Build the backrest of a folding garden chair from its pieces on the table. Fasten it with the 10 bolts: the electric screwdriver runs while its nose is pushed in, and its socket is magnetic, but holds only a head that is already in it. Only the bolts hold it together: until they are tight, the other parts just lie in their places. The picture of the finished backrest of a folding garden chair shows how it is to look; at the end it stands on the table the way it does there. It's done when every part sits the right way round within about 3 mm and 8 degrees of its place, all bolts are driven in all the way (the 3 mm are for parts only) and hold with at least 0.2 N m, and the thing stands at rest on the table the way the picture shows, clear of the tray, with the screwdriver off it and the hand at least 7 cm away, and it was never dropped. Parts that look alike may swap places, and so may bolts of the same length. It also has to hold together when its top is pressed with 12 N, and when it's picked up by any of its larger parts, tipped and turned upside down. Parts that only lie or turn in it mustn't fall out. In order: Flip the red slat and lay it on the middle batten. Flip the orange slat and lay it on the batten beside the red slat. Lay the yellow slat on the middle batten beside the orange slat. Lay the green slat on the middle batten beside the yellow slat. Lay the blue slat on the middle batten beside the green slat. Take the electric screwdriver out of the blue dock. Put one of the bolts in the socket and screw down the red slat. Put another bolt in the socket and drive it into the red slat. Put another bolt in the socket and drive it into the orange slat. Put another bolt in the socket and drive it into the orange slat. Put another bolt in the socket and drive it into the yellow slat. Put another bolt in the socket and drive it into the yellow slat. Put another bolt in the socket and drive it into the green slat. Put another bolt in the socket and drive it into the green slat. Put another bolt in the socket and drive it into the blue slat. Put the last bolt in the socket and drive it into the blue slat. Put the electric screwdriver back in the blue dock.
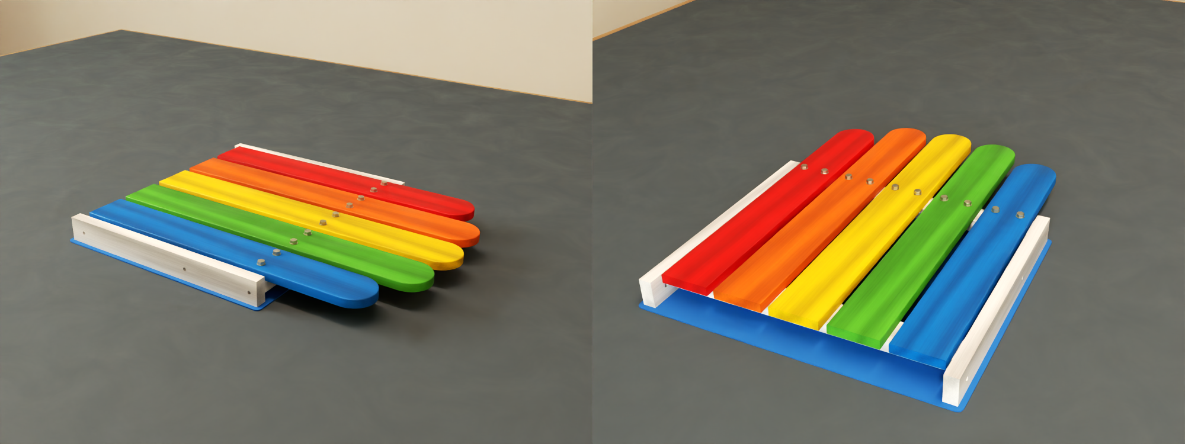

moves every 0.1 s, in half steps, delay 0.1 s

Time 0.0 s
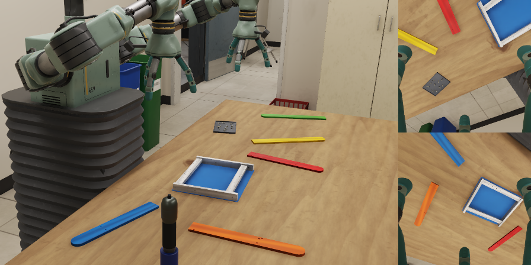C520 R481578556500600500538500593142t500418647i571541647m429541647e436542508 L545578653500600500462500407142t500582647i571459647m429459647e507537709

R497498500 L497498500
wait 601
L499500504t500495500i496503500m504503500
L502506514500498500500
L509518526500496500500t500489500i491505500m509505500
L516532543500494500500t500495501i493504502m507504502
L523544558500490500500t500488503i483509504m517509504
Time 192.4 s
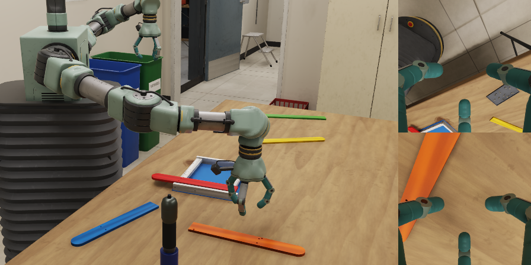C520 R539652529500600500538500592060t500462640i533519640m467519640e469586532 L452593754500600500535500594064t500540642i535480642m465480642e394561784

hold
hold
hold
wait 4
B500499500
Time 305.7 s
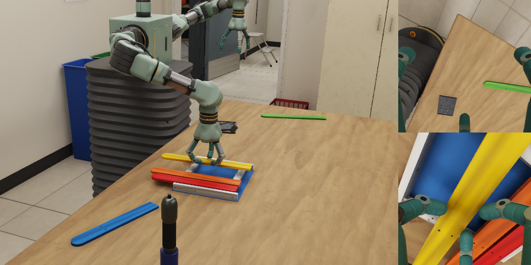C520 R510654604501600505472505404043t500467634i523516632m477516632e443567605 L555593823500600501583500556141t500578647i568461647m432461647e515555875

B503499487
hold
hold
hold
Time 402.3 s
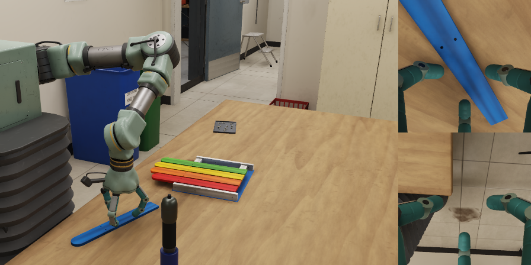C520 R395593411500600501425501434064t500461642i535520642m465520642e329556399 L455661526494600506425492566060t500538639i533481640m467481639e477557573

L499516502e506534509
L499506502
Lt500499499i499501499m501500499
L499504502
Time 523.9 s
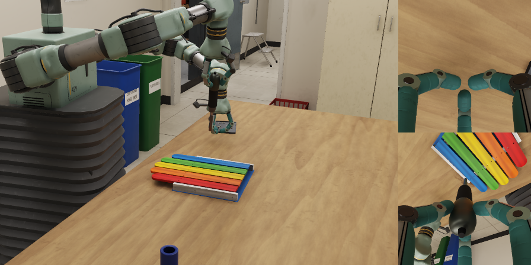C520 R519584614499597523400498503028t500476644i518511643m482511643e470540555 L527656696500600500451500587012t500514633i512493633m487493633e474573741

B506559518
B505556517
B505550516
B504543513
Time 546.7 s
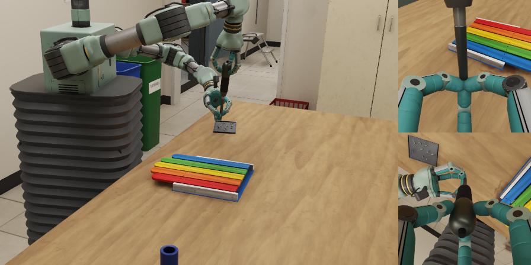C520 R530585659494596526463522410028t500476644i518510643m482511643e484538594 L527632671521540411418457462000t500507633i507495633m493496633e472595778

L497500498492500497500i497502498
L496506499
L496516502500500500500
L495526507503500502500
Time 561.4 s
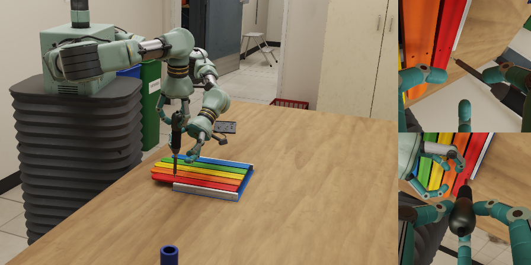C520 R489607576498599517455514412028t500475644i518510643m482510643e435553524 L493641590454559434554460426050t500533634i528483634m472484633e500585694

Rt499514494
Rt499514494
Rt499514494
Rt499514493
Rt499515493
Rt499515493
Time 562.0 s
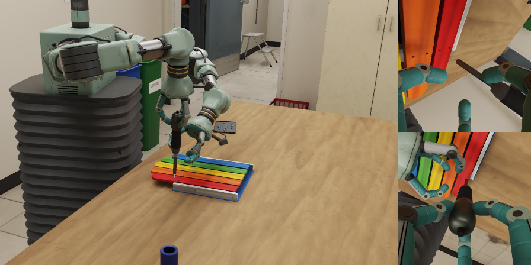C520 R489607576498599517455514412028t500475644i518510643m482510643e435553524 L493641590454559434554460426050t500533634i528483634m472484633e500585694

Rt499514494
Rt499514494
R500498503t499514494
R506500502500500497500t499514494
R509502501t499514493
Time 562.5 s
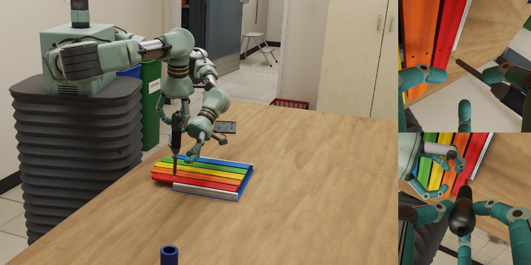C520 R490608576498599517455514412028t500475644i518510643m482511643e435553524 L493641590454559434554460426050t500533634i528483634m472484633e500585694

R512502501501500496500t499515493
R508500503t499515493
R505498503t499514494
Rt499514494
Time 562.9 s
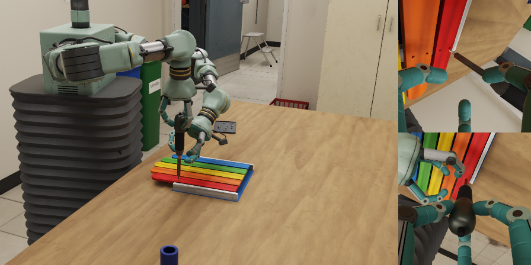C520 R492609576500599517455515412028t500475644i518510643m482511643e435554524 L493641590454559434554460426050t500533634i528483634m472484633e500585694

Rt499514494
Rt499514493
Rt499515493
Rt499515493
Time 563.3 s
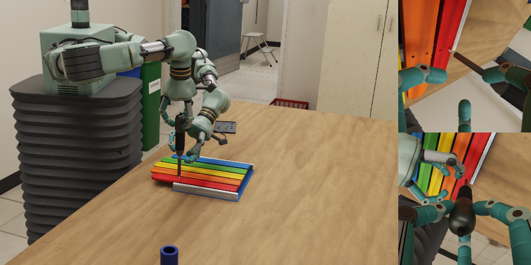C520 R492609576500599517455515412028t500475644i518510643m482511643e436554524 L493641590454559434554460426050t500533634i528483634m472484633e500585694

Rt499514494
Rt499514494
Rt499514494
Rt499514493
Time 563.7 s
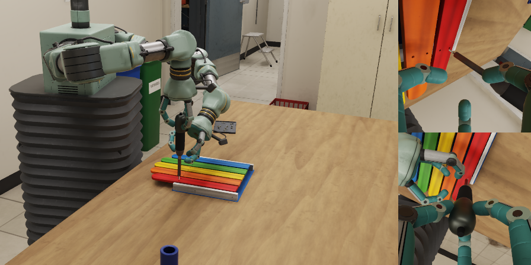C520 R492609576500599517455515412028t500475644i518510643m482511643e436554524 L493641590454559434554460426050t500533634i528483634m472484633e500585694

Rt499515493
Rt499515493
Rt499514494
Rt499514494
hold
Rt499515493
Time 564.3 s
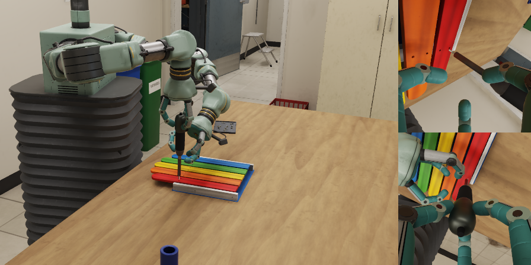C520 R492609576500599517455515412028t500475644i518510643m482511643e436554524 L493641590454559434554460426050t500533634i528483634m472484633e500585694

Rt499515493
Rt499515493
Rt499514493
Rt499514493
hold
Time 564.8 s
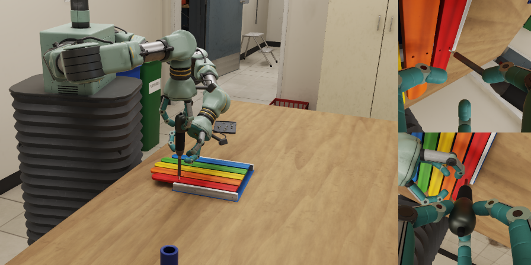C520 R492609576500599517455515412028t500475644i518510643m482511643e436554524 L493641590454559434554460426050t500533634i528483634m472484633e500585694

Rt499514494
Rt499514494
Rt499514494
Rt499514494
Rt499515494
hold
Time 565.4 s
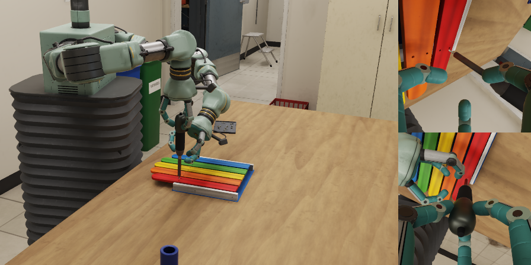C520 R492609576500599517455515412028t500475644i518510643m482511643e436554524 L493641590454559434554460426050t500533634i528483634m472484633e500585694

R497496500t499515493i485492492
R497498500t499515493
R497500498t499515493
Rt499514493
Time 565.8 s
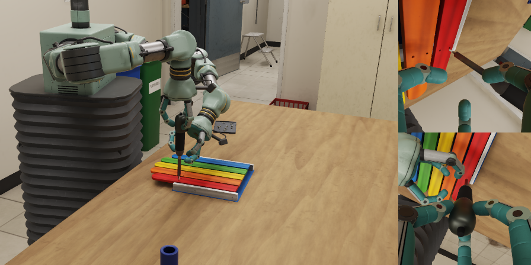C520 R492609576500599517455515412028t500475644i518510643m482511643e435554524 L493641590454559434554460426050t500533634i528483634m472484633e500585694

R497500500t499514493
Rt499514493
R496498502t499514493
Rt499514494
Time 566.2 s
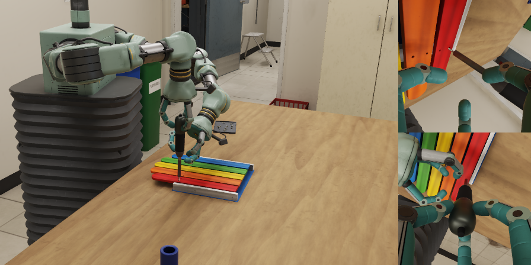C520 R492610575500599517455515412028t500475644i518510643m482511643e435555523 L493641590454559434554460426050t500533634i528483634m472484633e500585694

Rt499514494
Rt499514494
Rt499514494
Rt499514494
Rt499514494
Rt499514494
Rt499514494
Rt499514494
Rt499514494
Rt499514494i486491492
Rt499514494
hold
Rt499515493
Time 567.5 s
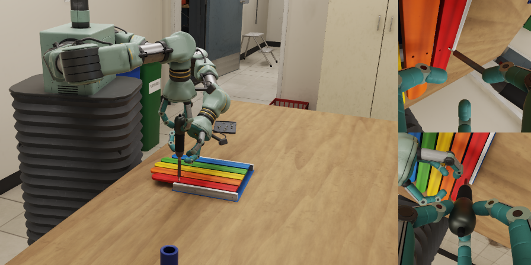C520 R492610575500599517455515412028t500475644i518510643m482511643e435555523 L493641590454559434554460426050t500533634i528483634m472484633e500585693

Rt499515493
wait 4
Rt499514494
Rt499514494
hold
hold
Rt499515493
Rt499515493
hold
Ri485492492
R499498502
R498498499t499514494
R495500497t499514494
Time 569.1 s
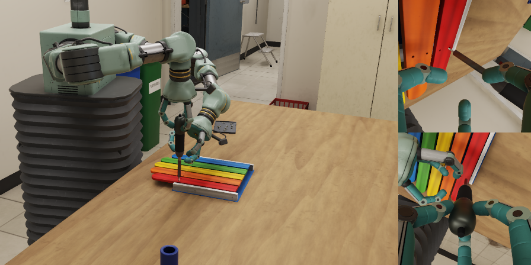C520 R492610575500599517455515412028t500475644i518510643m482511643e435555523 L493641590454559434554460426050t500533634i528483634m472484633e500585693

R495500494t499514494
R495500494t499514494
R495498494t499514494
R495498494t499514494m517488490
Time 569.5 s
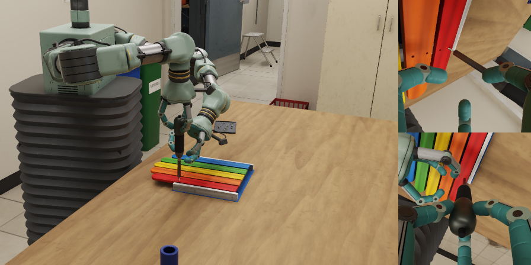C520 R491610573500598517455516412028t500475644i518510643m482511643e434555523 L493641590454559434554460426050t500533634i528483634m472484633e500585693

R496498495t499514494
Rt499514494
R497496505497498500500t499514494
R497496515493498500500t499514494
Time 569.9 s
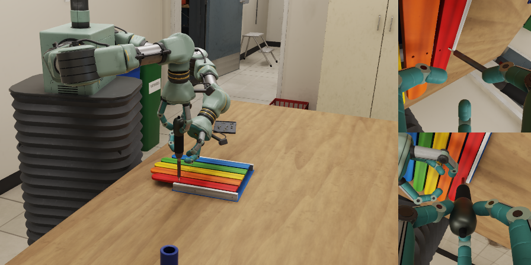C520 R491610572500598517455516412028t500476644i518510643m482511643e433555522 L493641590454559434554460426050t500533634i528483634m472484633e500585693

R498496523491498499500t499514494
R497496528488500499500t499514494
R498496530488500499500t499514494
R498496530487500498500t499514494
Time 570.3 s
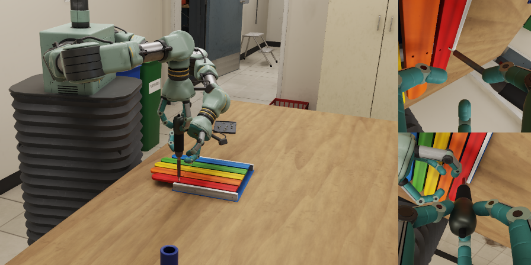C520 R491610576500599512456511411028t500476644i518510643m482511643e435554524 L493641590454559434554460426050t500533634i528483634m472484633e500585693

R498498530488500499500t499514494
R497498525488500499500t499514494
R496498519t499514494
R496498512496500499500t499514494i486491492
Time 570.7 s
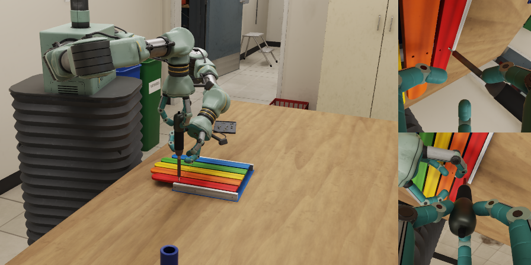C520 R491609580501600505456505410028t500476644i518510643m482511643e441551527 L493641590454559434554460426050t500533634i528483634m472484633e500585693

R498498506t499514494
Rt499514494
Rt499514494
Rt499514494
Rt499514494
Rt499514494
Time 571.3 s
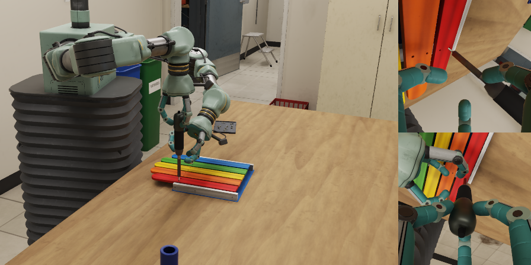C520 R491609581501600504456504410028t500475644i518510643m482511643e441551528 L493641590454559434554460426050t500533634i528483634m472484633e500585693

Rt499514494e512540496
Rt499514494
R496498502500500500500t499514494
Rt499514494
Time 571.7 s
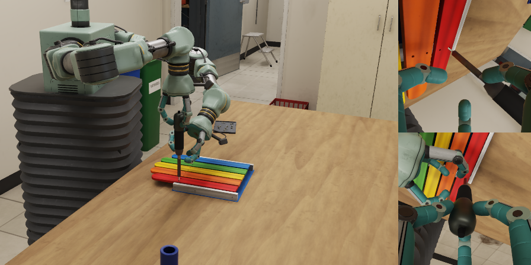C520 R491609581501600504456504410028t500475644i518510643m482511643e443556527 L493641590454559434554460426050t500533634i528483634m472484633e500584693

R498498503t499514494
Rt499514494
Rt499514494
Rt499514494 L499498502
Rt499514494
Rt499514494
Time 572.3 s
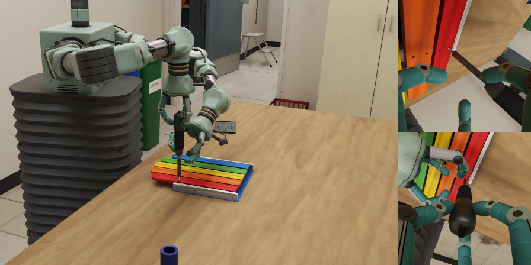C520 R491609581501600504456504410028t500475644i518510643m482511643e443556527 L493641590454559434554460426050t500533634i528483634m472484633e500585693

Rt499514494
Rt499514494
Rt499514494
Rt499514494
Rt499514494
Rt499514494
Rt499514494
Rt499514494
Rt499514494
Rt499514494
Rt499514494
Rt499514494
R500498497502500501500t499514494
R501498491506500502500t499514494
R503498482510500503500t499514494
R505498476514500505500t499514494
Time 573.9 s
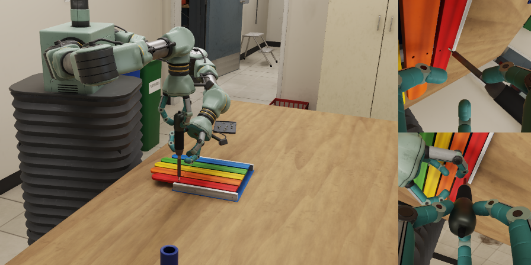C520 R491609580501600506456506410028t500475644i518510643m482511643e441556526 L493641590454559434554460426050t500533634i528483634m472484633e500585693

R506498475512500504500t499514494
R504498481510500503500t499514494
R500498486t499514494
R497498490t499514494m518489489
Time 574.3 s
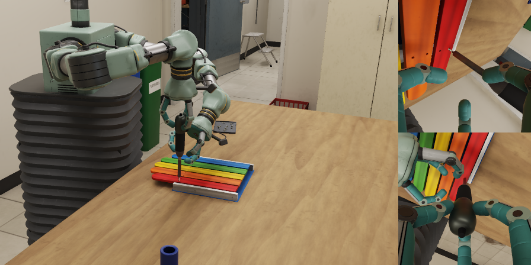C520 R492610576498599513456511411028t500475644i518510643m482511643e438558524 L493641590454559434554460426050t500533634i528483634m472484633e500585693

R496498492500500500500t499514494
R495498494t499514494
R495498494t499514494
R495498494t499514494
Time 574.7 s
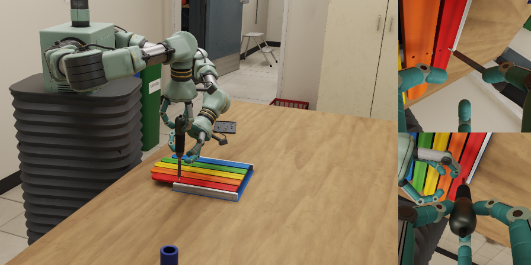C520 R492610574498599515456512411028t500476644i518510643m482511643e436559523 L493641590454559434554460426050t500533634i528483634m472484633e500585693

R495498494t499514494m517488489
R496498495t499513494
R497498500t499514494
R497496508497500500500t499514494
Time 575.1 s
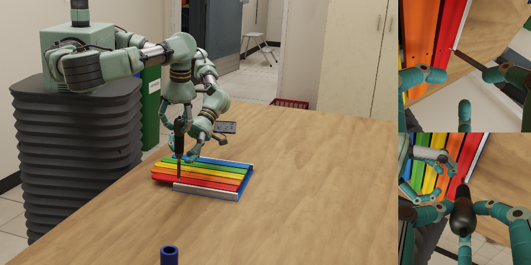C520 R491610572498599515456512411028t500476644i518510643m482511643e435559523 L493641590454559434554460426050t500533634i528483634m472484633e500585693

R496496517494500498500t499513495i485491492
R495496524491500499500t499513495
R496498527490500497500t499513494
R496498529490500497500t499514494
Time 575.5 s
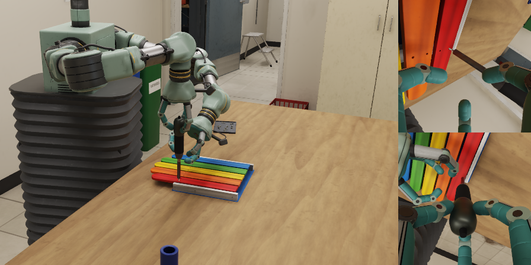C520 R491611575499599512456510411028t500475644i518510643m482511643e438558524 L493641590454559434554460426050t500533634i528483634m472484633e500585693

R496498529490500497500t499514494
R496498529490500497500t499514494
R497498525491500499500t499514494
R498498520493500500500t499514494
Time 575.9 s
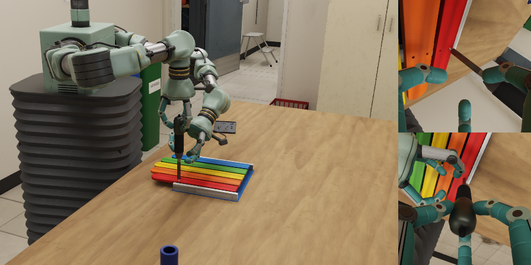C520 R491611579501600505456505410028t500475644i518510643m482511643e442557526 L493641590454559434554460426050t500533634i528483634m472484633e500585693

R498498513496500499500t499514494
Rt499514494
Rt499514495
Rt499514495i485492492
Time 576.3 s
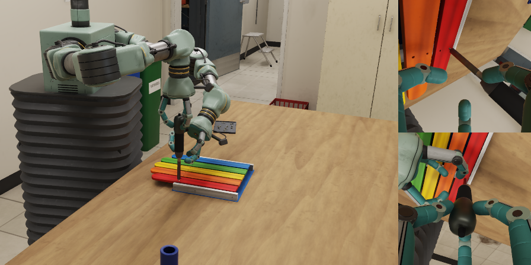C520 R491611581501600503456503410028t500475644i518510643m482511643e444556527 L493641590454559434554460426050t500533634i528483634m472484633e500585693

Rt499514494
Rt499514494m517488490
Rt499514494
Rt499514494e507532500
Rt499514494
Rt499514494
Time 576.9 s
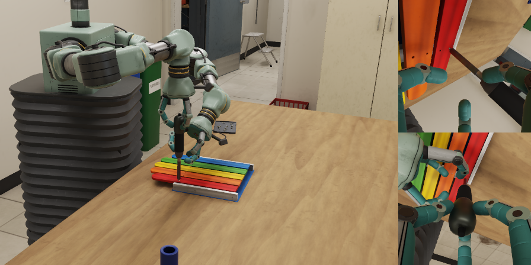C520 R491612581501600503456503410028t500475644i518510643m482511643e444560527 L493642590454559434554460426050t500533634i528483634m472484633e500585693

Rt499514494
Rt499514494
Rt499514494
Rt499514494
Rt499514494
Rt499514494
Rt499514494
Rt499514494
Rt499514494
Rt499514494
Rt499514494
Rt499514494
Rt499514494
Rt499514494
Rt499514494
Rt499514494
Rt499514494
Rt499514494
Rt499514494
Rt499514494 L497494500
R497500500497500500500t499514494 L496488495
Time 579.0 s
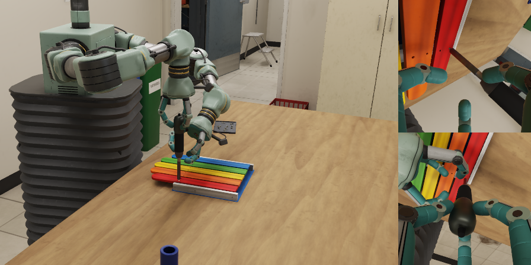C520 R491611581501600503456503410028t500475644i518510643m482511643e444560527 L493641590454559434554460426050t500533634i528483634m472484633e500585693

R497500500494500501500t499514494 L495482489
R499502502493500503500t499514494 L494476484
R498506503t499514494 L496472482
R499510502496500502500t499514494 L496470482
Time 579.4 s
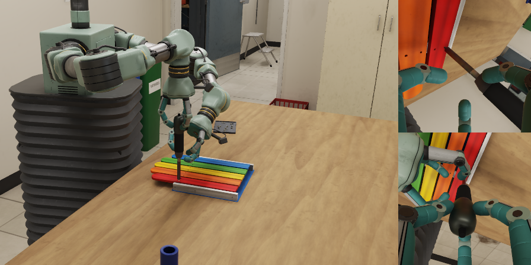C520 R491612581500600500456500410028t500476644i518510643m482511643e445560528 L493639588454559434554460426050t500533634i528483634m472484633e500583691

R496512502t499514494 L496472482
R498512503t499514494 L493476483
Rt499514494 L492482484
Rt499513494 L489488485
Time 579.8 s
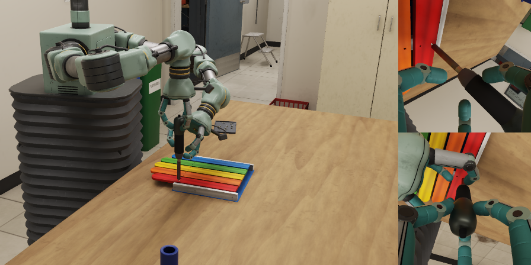C520 R491613581500600499456500410028t500476644i518510643m482511643e446560528 L492635585454559434554460426050t500533634i528483634m472484633e499581689

R497508500t499513494 L489494487
Rt499513494 L491496491
Rt499514495
Rt499514495
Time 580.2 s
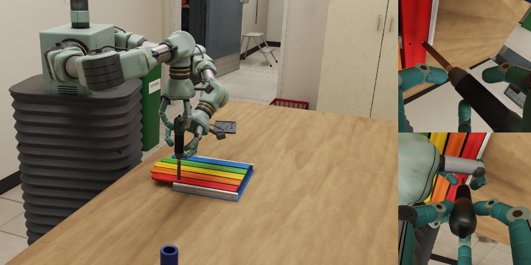C520 R491613581500600499456500410028t500476644i518510643m482511643e446560528 L491634582454559434554460426050t500533634i528483634m472484633e499580686

Rt499513495 Lt500495499i497502499m504502499
R496508502t499514494 Li496503499
Rt499514494 Lm504502499
Rt499514494 Li497502500
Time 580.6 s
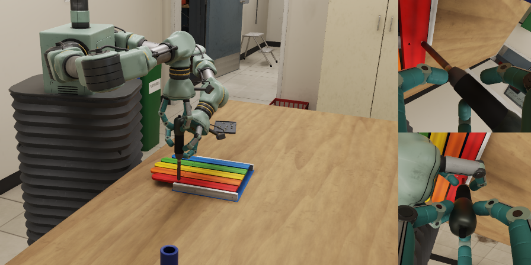C520 R491613581500600499456500410028t500476644i518510643m482511643e446560528 L491634582454559434554460426043t500529633i526485633m475485633e499580686

Rt499513495 Lt500499500i498501500m502501500
Rt499513495
Rt499513495 Lt500495500i496502500m503502501
Rt499514495 Li495503500m504502500
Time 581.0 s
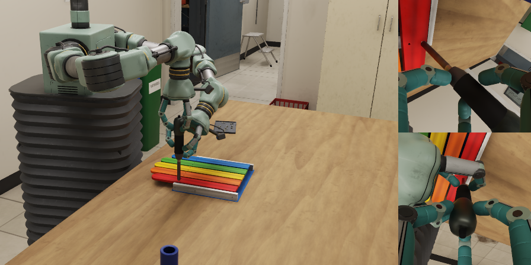C520 R491613581500600499456500410028t500476644i518510643m482511643e446560528 L491634582454559434554460426039t500528633i523487633m476486632e499580686

Rt499514495 Lt500496500i498501500m504503500
R497508500t499513495 Lt500501499m501501499
Rt499514494 Lt500497497i492505495m507504496
Rt499514494 Lt500492494i485509490m513508491
